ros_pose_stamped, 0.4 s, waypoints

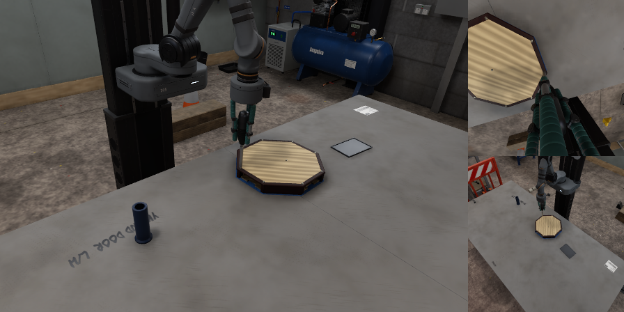R 440 95 164, -4 1 -100, 43 -90 -3, 35. Base. Camera 1184 -618 715, -63 58 -52, 66 75 4
pose: {position: {x: 0.4405, y: 0.0946, z: 0.1643}, orientation: {x: -0.976, y: -0.219, z: 0.020, w: 0.010}}
gripper: {position: 0.0351}
base: {forward: 0.0000, left: 0.0000, turn_left: 0.000}

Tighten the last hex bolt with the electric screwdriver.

pose: {position: {x: 0.4413, y: 0.0937, z: 0.1613}, orientation: {x: -0.976, y: -0.218, z: 0.020, w: 0.011}}
gripper: {position: 0.0263}
base: {forward: 0.0000, left: -0.0001, turn_left: 0.000}
